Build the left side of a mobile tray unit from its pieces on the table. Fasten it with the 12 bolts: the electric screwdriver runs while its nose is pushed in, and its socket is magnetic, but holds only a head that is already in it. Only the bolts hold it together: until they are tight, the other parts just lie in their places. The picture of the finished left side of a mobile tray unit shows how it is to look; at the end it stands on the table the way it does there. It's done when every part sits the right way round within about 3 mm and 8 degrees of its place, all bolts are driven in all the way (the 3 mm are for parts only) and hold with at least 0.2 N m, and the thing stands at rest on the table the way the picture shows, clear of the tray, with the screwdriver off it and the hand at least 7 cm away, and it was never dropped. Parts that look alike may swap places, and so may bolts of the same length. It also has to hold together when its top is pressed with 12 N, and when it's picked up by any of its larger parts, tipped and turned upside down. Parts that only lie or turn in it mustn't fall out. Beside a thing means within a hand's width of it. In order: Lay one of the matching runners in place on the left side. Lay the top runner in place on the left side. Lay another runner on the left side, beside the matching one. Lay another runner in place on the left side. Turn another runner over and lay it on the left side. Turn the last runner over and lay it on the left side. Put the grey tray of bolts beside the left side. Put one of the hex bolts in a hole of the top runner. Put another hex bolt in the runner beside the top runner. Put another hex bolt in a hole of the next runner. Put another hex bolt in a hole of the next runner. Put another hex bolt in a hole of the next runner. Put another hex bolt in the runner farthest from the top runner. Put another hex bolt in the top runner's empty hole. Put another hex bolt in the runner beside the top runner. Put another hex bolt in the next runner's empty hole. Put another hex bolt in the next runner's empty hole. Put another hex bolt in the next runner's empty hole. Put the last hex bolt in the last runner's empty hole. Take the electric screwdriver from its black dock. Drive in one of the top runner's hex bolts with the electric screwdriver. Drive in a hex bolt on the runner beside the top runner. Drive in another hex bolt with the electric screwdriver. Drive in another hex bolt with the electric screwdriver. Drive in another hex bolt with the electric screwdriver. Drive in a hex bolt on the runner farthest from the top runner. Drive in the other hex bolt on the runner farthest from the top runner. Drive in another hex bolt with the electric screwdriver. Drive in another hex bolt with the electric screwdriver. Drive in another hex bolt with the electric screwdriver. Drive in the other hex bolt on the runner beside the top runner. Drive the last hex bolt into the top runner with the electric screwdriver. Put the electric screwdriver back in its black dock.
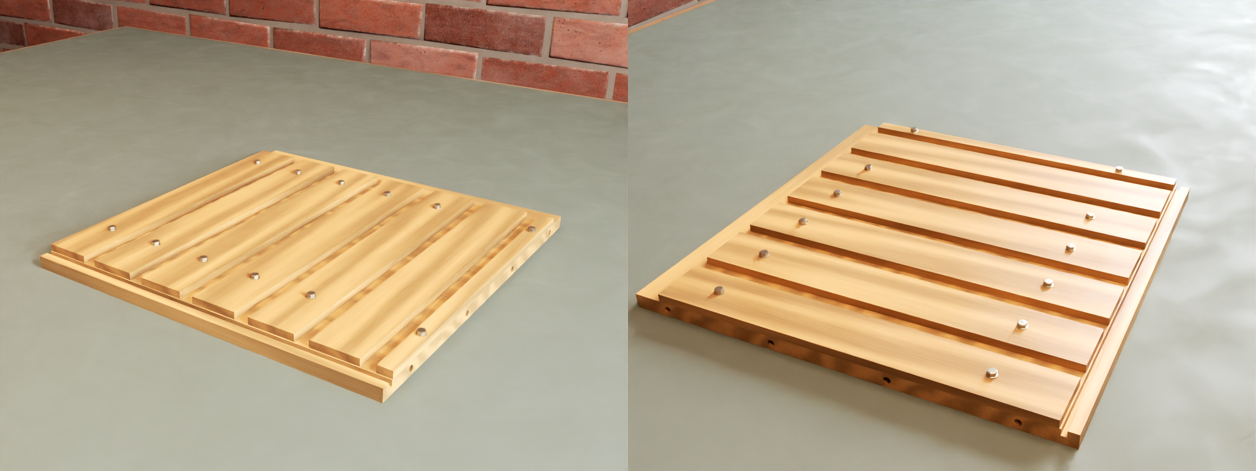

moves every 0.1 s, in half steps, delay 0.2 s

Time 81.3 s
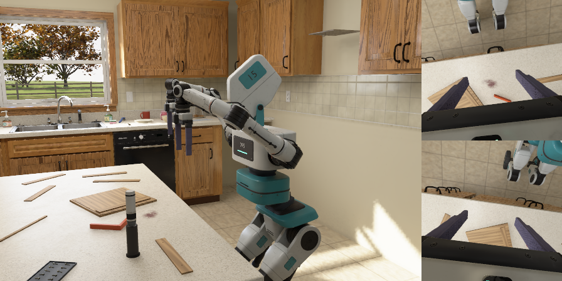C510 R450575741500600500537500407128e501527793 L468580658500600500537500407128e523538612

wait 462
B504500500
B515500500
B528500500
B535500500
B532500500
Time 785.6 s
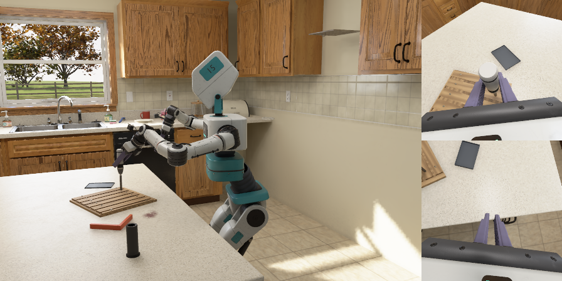C510 R414610818459591496489500599014e466575887 L374611733435570529540500592032e461583654

hold
hold
hold
L502512500
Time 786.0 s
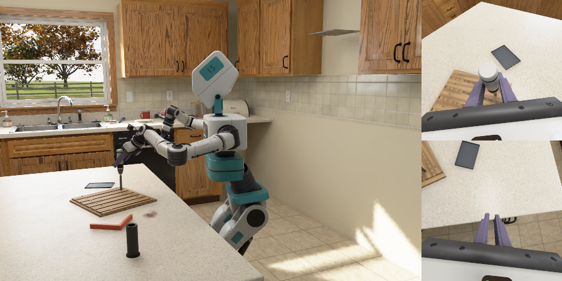C510 R414610818459591496489500599014e466575887 L374611733435570529540500592032e461583655

hold
hold
L500514498
hold
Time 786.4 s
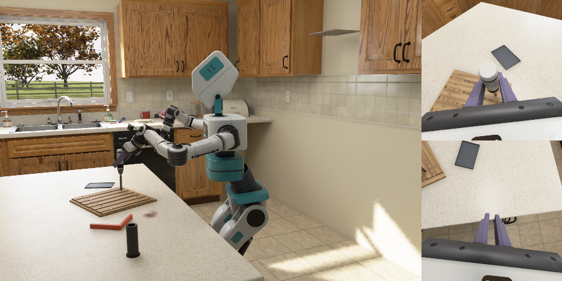C510 R414610818459591496489500599014e466575887 L374611733434570529540500592032e461583654

hold
hold
hold
hold
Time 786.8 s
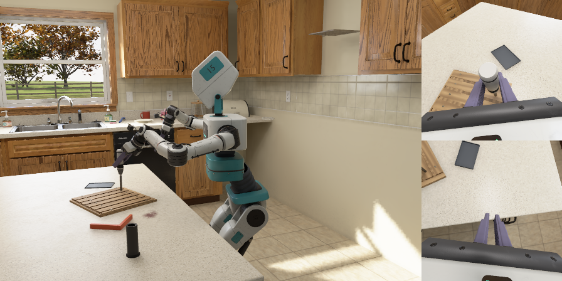C510 R414610818459591496489500599014e466575887 L374611733435570529540500592032e461583654

hold
hold
hold
hold
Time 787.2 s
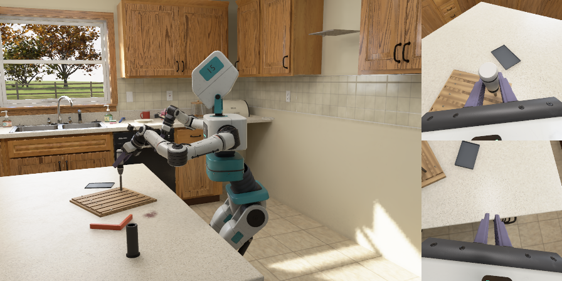C510 R414610818459591496489500599014e466575887 L374612733435570529540499592032e461583654

L500514500
hold
hold
L502512500
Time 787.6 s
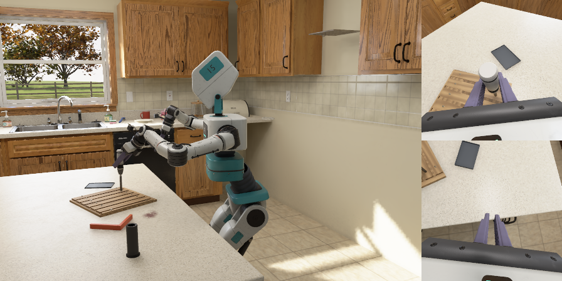C510 R414610818459591496489500599014e466575887 L374612733435570529540500592032e461583655

hold
hold
hold
hold
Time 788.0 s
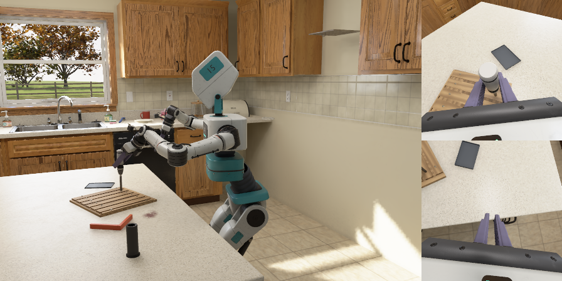C510 R414610818459591496489500599014e466575887 L374612733434570529540500592032e461583654

hold
hold
hold
hold
